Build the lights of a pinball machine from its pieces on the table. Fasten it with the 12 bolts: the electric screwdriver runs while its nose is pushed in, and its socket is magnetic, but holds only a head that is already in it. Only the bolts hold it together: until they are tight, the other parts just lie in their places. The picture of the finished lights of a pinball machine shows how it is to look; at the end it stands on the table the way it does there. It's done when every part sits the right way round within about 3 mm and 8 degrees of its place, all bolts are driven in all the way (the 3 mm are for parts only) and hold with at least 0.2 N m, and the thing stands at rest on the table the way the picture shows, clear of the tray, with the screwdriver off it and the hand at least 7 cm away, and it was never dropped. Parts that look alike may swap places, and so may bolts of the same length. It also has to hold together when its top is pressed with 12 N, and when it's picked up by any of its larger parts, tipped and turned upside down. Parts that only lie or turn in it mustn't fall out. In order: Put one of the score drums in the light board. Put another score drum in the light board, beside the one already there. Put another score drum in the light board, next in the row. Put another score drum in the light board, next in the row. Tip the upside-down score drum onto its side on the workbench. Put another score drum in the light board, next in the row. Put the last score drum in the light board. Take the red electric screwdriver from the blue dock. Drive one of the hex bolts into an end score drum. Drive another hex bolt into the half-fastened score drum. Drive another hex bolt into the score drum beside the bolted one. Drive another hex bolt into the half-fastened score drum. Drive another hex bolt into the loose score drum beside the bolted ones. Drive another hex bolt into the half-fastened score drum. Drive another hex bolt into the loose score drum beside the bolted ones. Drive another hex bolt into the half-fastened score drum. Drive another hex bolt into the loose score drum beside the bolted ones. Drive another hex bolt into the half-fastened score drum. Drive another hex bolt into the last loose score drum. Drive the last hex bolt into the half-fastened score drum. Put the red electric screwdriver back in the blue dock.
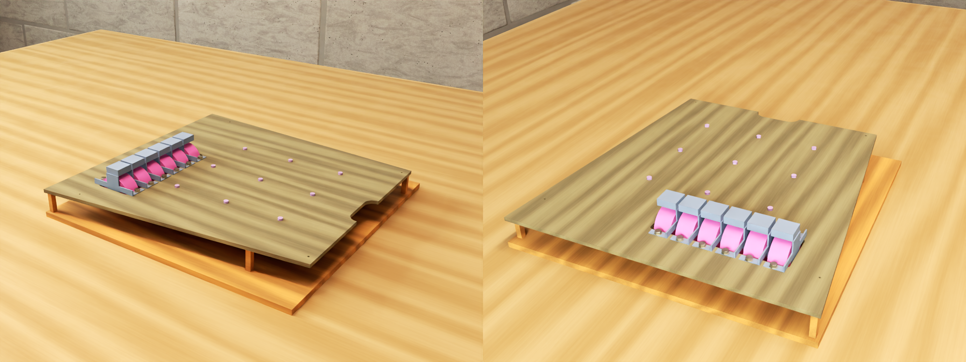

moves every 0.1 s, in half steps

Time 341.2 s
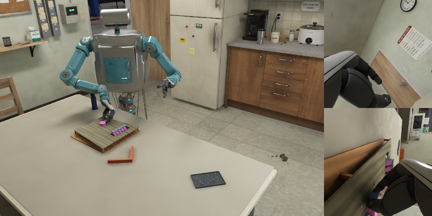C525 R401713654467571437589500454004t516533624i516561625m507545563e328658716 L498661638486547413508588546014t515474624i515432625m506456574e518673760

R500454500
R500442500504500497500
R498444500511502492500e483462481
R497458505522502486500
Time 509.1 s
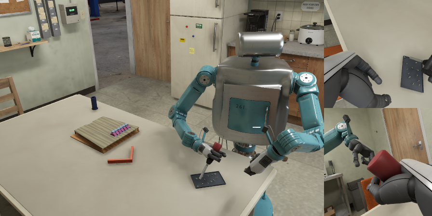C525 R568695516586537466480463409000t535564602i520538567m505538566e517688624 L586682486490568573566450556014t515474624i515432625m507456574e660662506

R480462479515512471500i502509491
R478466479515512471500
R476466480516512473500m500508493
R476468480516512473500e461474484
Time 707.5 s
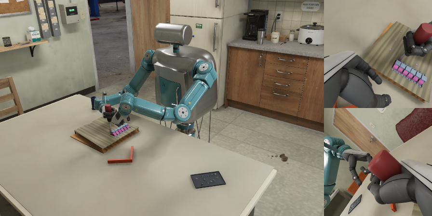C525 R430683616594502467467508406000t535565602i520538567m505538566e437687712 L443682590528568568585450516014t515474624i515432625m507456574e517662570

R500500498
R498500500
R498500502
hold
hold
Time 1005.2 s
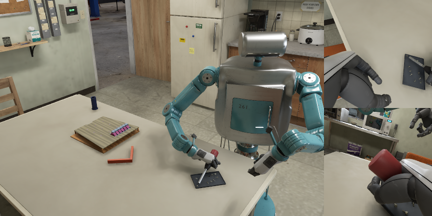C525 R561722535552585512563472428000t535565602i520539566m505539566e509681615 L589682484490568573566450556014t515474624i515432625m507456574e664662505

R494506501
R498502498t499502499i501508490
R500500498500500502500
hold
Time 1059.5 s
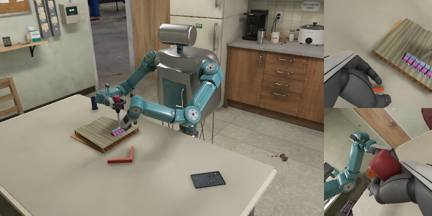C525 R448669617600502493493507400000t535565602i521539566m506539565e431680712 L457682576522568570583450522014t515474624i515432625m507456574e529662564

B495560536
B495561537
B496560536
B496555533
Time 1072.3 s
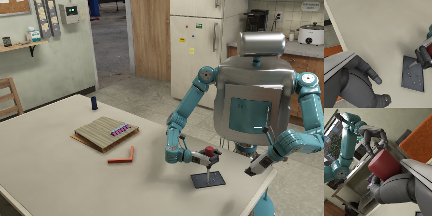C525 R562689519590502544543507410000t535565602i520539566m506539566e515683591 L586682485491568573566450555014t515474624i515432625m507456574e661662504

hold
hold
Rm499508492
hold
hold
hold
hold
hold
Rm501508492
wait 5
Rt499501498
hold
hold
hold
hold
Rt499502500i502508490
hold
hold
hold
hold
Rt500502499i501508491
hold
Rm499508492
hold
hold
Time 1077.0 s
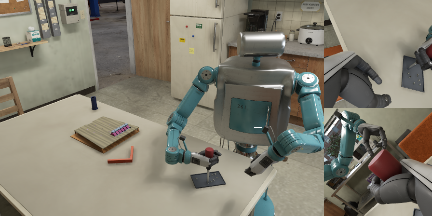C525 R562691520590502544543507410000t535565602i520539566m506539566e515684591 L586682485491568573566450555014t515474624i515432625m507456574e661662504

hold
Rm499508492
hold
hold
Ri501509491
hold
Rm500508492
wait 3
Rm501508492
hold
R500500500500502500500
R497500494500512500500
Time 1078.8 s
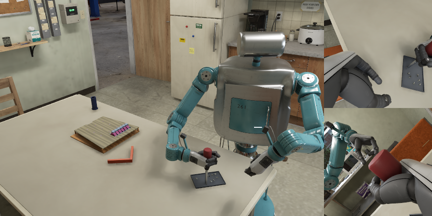C525 R561691516597502523523507403000t534565602i520539566m506539566e515686599 L586682485491568573567450555014t515474624i515432625m507456574e661662504

R491502481498540500500i501508491
R491502481500538500500
R488502480500538500500e507506541
R486502480500540500500m499508492
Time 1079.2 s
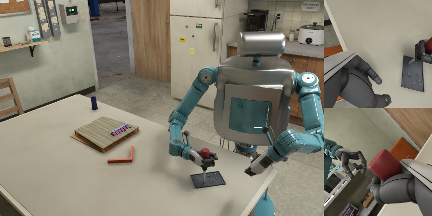C525 R559691510600503495495507400000t534565602i520539566m506539566e517688609 L586682485491568573567450555014t515474624i515432625m507456574e661662504

R487502482500540500500
R487502482500538500500
R486502480500538498500
R484502478500538498500
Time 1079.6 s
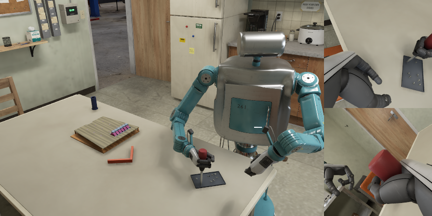C525 R555691505594503467467506406000t534565602i520539566m505539565e520690616 L586682485491568573567450555014t515474624i515432625m507456574e661662504

R483502481500538500500
R483504483500532500500t500502498
R485504486500524498500m500508492e485492505
R488502488500514498500
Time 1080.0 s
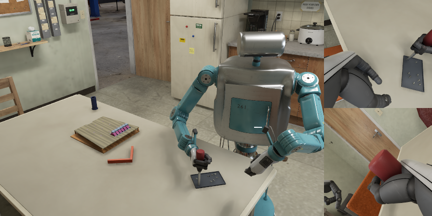C525 R551691501584502446446506416000t535566601i520539566m505539565e519689619 L586682485491568573567450555014t515474624i515432625m507456574e661662504

R492502487500506500500
R494502491
hold
Rm501508492
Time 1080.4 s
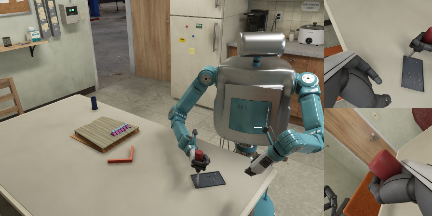C525 R549691499582503443443506418000t535566601i520539566m506539565e517688618 L586682485491568573567450555014t515474624i515432625m507456574e661662504

hold
hold
hold
hold
Rt499501499m500508492
hold
Rt499501500
hold
Rm499508492
hold
hold
hold
hold
Rt499502499
Rm500508492
hold
hold
hold
Rt500503498
hold
Rm501508492
hold
Ri501508490
hold
hold
Rm500508492
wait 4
Rt499502499
Rm499508492
hold
Ri501508491
hold
Rm500508492
hold
hold
hold
Rt499502498
hold
hold
hold
Rm501508492
hold
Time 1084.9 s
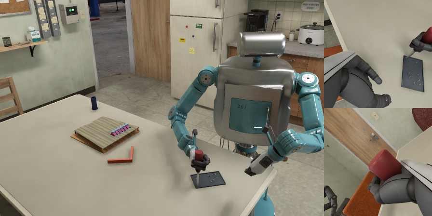C525 R549691499582503443443506418000t534566601i520539566m506539565e517688618 L586682485491568573567450555014t515474624i515432625m507456574e661662504

hold
hold
Rt500502499
hold
hold
hold
Rt499502499m500508492
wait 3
Rm499508492
Ri502508491
hold
R502502498t499502499
R499502494
R498502490
R498502490m500508493
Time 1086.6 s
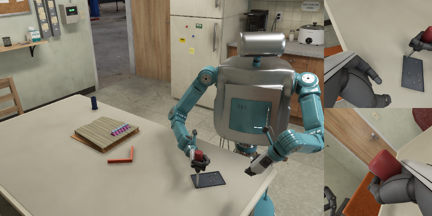C525 R549691498582503443443506418000t535565602i521539566m505538565e517688617 L586681485491568573567450555014t515474624i515432625m507456574e661662504

R501500492
Ri501509491
hold
R504500499
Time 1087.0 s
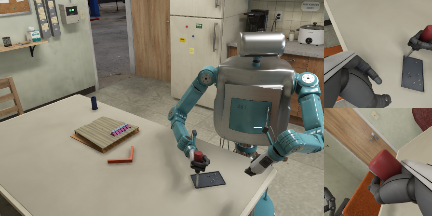C525 R549691497582503443443507418000t535565602i520539566m505539565e517688616 L586681485491568573567450555014t515474624i515432625m507456574e661662504

R504500501
hold
R502498502i501508491
R502498502m501508493
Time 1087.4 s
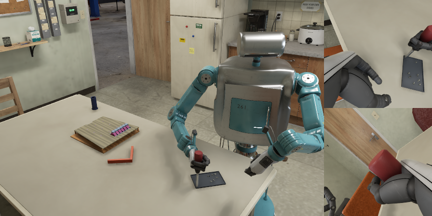C525 R549691498582503443443506418000t534565602i520539566m505539566e517688617 L586682485491568573567450555014t515474624i515432625m507456574e661662504

R502494502498498500500
R507490503498496502500
R514490508495490509500
R523498516493482519500t500502499m500508492
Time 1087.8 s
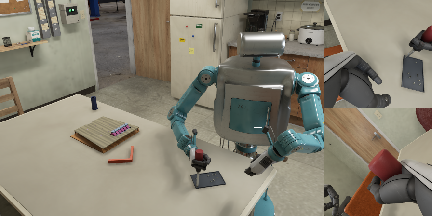C525 R550690499584504446446504416000t534565602i520539566m506539566e517688617 L586682485491568573566450555014t515474624i515432625m507456574e661662504

R530508523492476524500
R531512527490474526500
R529514530490474526500
R527516530490474526500
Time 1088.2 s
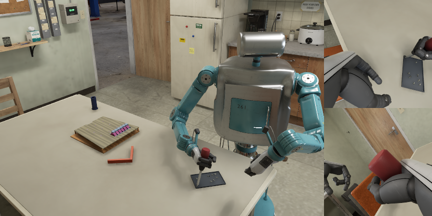C525 R557693505591517461463489408000t535565602i520539566m506539566e519689618 L586682485491568573567450555014t515474624i515432625m507456574e661662504

R525518528490476526500
R523520529491476528500
R519522529491474528500
R515522530490474526500
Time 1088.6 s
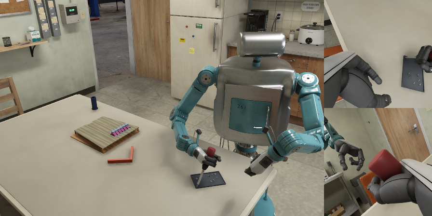C525 R563698512591533476483477404000t535565602i520539566m506539566e519689618 L586682485491568573566450555014t515474624i515432625m507456574e661662504

R513524530492474526500m499508492
R513524530493476528500t499503498
R511526531491476528500
R507526531490474526500
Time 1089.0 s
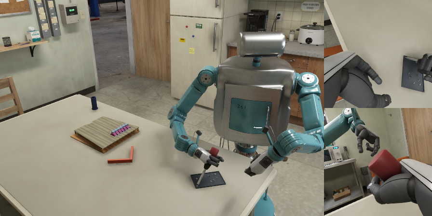C525 R565704519587549490506470405000t535565602i520539566m505539566e516687617 L586682485491568573566450555014t515474624i515432625m507456574e661662504

R503526530490474526500
R501526528490476526500
R499528529491476528500
R495530529493474528500m501508492
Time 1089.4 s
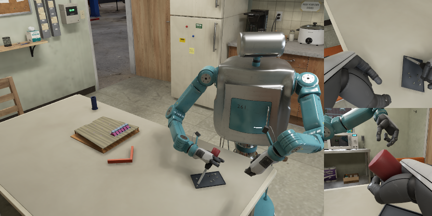C525 R566710525577564501529466411000t535565602i520539566m505539566e513685617 L586682485491568573566450555014t515474624i515432625m507456574e661662504

R493528530492474526500
R491528528490474526500
R488528526490476526500t499502498i500508491
R486528527490476526500
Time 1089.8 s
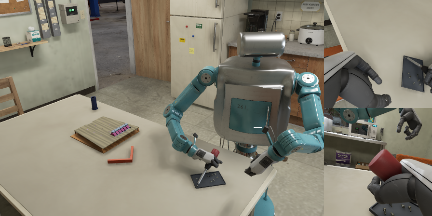C525 R563718532562578509551468420000t535566602i520539566m506539566e510683616 L586682485491568573566450555014t515474624i515432625m507456574e661662504

R487524520492478524500
R490518512495484517500
R493512505497492509500i501508491
R496506501499498504500
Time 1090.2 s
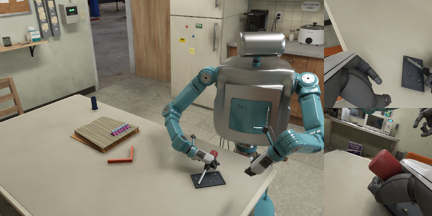C525 R561722535551585512564472428000t534566601i520539566m506539566e509682615 L586682485491568573566450555014t515474624i515432625m507456574e661662504

hold
Rt500502499m500508492
Ri502508491
hold
hold
Rt499502499
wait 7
Rm499508492
Ri501508491
hold
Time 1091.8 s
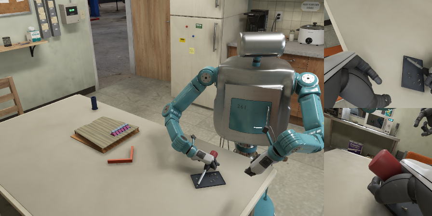C525 R561723535551585512564472428000t535565602i520539566m505539566e509682614 L586682485491568573566450555014t515474624i515432625m507456574e661662504

hold
hold
Rm500508492
hold
Rm501508492
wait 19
Rm499507491
hold
hold
hold
Rm500508492
hold
hold
hold
Rm501508492
hold
hold
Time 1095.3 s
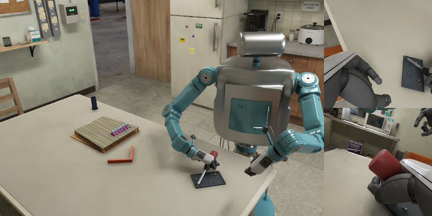C525 R561723535551585512564472428000t534565602i520539566m506538565e509682614 L586682485491568573566450555014t515474624i515432625m507456574e661662504

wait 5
Rm500508493
Rt500502499i500508491
hold
hold
hold
hold
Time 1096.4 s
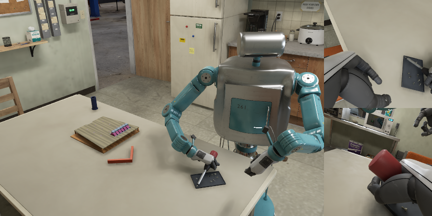C525 R561723535551585512564472428000t535565602i520539566m506539566e509682614 L586682485491568573566450555014t515474624i515432625m507456574e661662504

Ri501508490
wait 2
Rt499502499i502508491
hold
R491502506498492500500
R480506514498482500500
R474506515500478500500
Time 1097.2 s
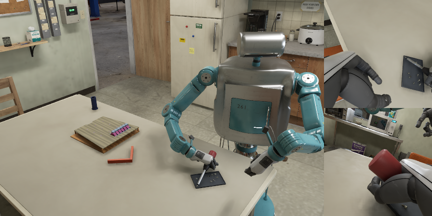C525 R559723537550585515568472433000t535565602i520539566m506539566e508681614 L586682485491568573566450555014t515474624i515432625m507456574e661662504

R474504513500478500500
R481502509500484500500m499508492
hold
hold
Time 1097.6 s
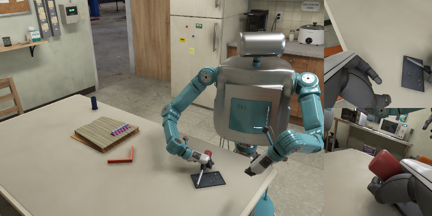C525 R555724539548585520575471441000t535565602i520539566m505539565e507681611 L586682485491568573566450555014t515474624i515432625m507456574e661662504

R500500500m500508492
hold
hold
hold
hold
Rm501508492
Rt499502498
hold
hold
hold
hold
Ri501508491
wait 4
Rt500502499
hold
hold
Rm500508493
Rt499502499
hold
hold
R500500498
R497500496
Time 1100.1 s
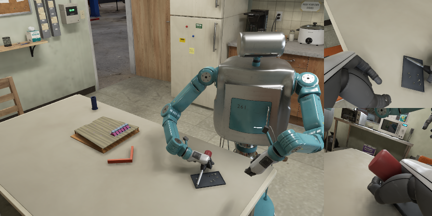C525 R555724539548586520575472441000t535565602i520539566m506539566e507681611 L586682485491568573566450555014t515474624i515432625m507456574e661662504

R497498494
R497498494
hold
R499500496m499508492
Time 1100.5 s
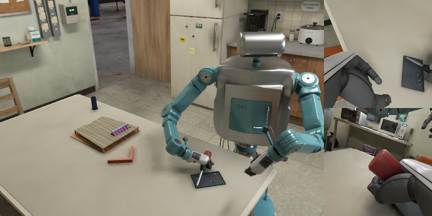C525 R554724538548586520575472441000t535565602i520539566m506539566e507681610 L586682485491568573566450555014t515474624i515432625m507456574e661662504

R499498496
hold
Rm500508492
R500496500
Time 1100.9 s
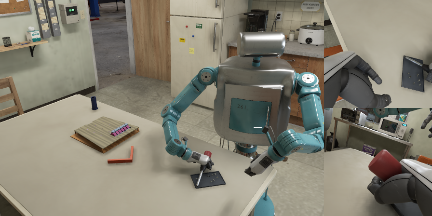C525 R554724537548585520575472441000t535565602i520539566m505539565e507681609 L586682485491568573566450555014t515474624i515432625m507456574e661662504

hold
R498496498
R498496498m501508492
hold
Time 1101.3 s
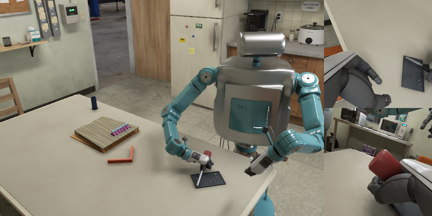C525 R554723537548585520575472441000t535565602i520539566m505539565e507681609 L586682485491568573566450555014t515474624i515432625m507456574e661662504

R500500500
hold
R500502498
hold
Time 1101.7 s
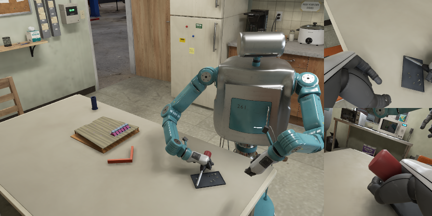C525 R554724537548585520575472441000t535565602i520539566m506539565e507681609 L586682485491568573566450555014t515474624i515432625m507456574e661662504

hold
hold
hold
Rm500508492
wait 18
Rm499508492
hold
Rt499503499
Ri501509491m500508492
hold
hold
hold
hold
Rm501508492
hold
hold
hold
hold
Rt500502498
R500498500
R503490504
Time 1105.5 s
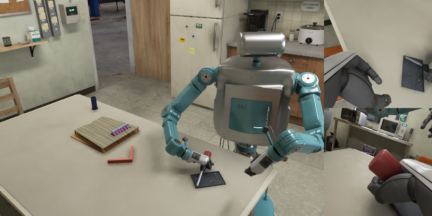C525 R554724537548585520575472441000t535565602i520539566m506539565e507681609 L586682485491568573566450555014t515474624i515432625m507456574e661662504

R506478509502500500500
R513462506507504495500t499502498
R524448498516508487500i502508491
R533440488521512480500m500508492
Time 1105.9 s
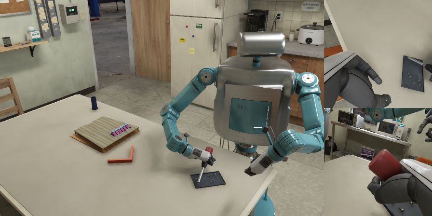C525 R557716538552582524572472437000t535566601i520539566m506539566e506680610 L586682485491568573567450555014t515474624i515432625m507456574e661662504

R535438482523516478500
R533438478525518478500
R531440477527516477500t499502499
R528442473524516476500
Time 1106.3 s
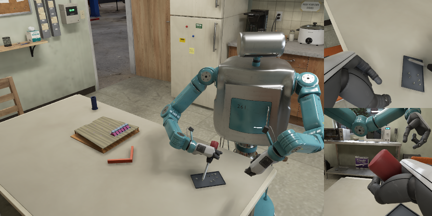C525 R565703534568566530559474424000t535566601i521539566m506539566e507681606 L586682485491568573566450555014t515474624i515432625m507456574e661662504

R526444471524518476500i501508491
R521444470525518478500
R519446468525516478500
R517450469525516478500e503498483
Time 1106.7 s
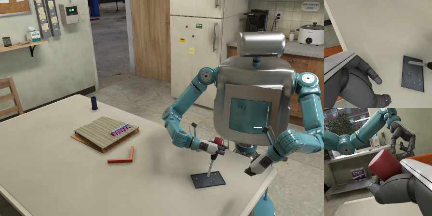C525 R570690527582547532545480413000t535566601i520539566m506539566e509682603 L586682485491568573566450555014t515474624i515432625m507456574e661662504

R515452469525518478500
R513452467525518478500t499502500
R510454466525516478500
R508456464525516478500
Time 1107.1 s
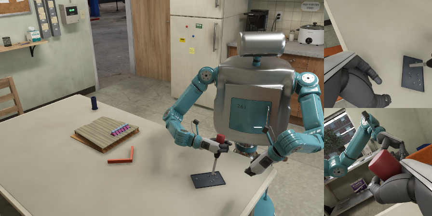C525 R573679520592526528531491405000t535565602i520539566m506539565e510682599 L586682485491568573566450555014t515474624i515432625m507456574e661662504

R508458462525518478500i501508491
R506462464523518478500t499502498m499508492
R505466467523516480500
R502476477516510487500
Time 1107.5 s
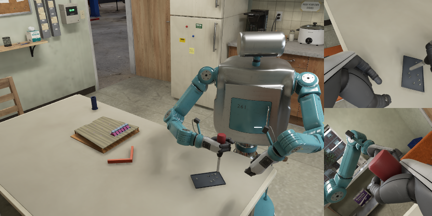C525 R575671512598505519519504402000t534565602i520539566m505539565e511682597 L586682485491568573566450555014t515474624i515432625m507456574e661662504

R501490492505504495500m500508492
R500498500
hold
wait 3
Rm501508492
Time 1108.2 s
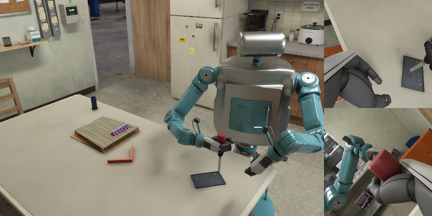C525 R575669511598502518518506402000t534565602i520539566m505539565e511682596 L586682485491568573566450555014t515474624i515432625m507456574e661662504

hold
hold
hold
hold
hold
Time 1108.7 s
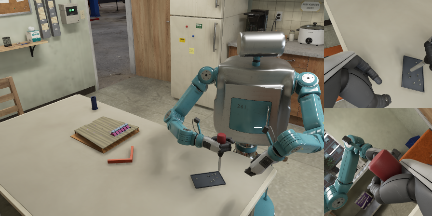C525 R575669511598502518518506402000t534565602i520539566m506539565e511682596 L586682485491568573566450555014t515474624i515432625m507456574e661662504

Rt500502498
hold
hold
Rm500508492
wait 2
Rt499502499
hold
Rt499501500
B500498499
